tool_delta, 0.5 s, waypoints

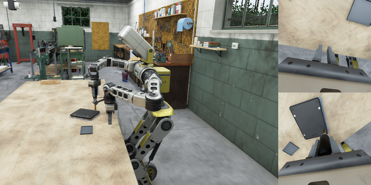R -331 475 1570, 0 100 0, 31 0 95, 33. L -165 523 1171, -1 100 0, -20 0 98, 17. Base. Camera 1395, 1 28 96, 100 -2 0

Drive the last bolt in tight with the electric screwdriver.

R499500510500499500490 L500500500 B500500500
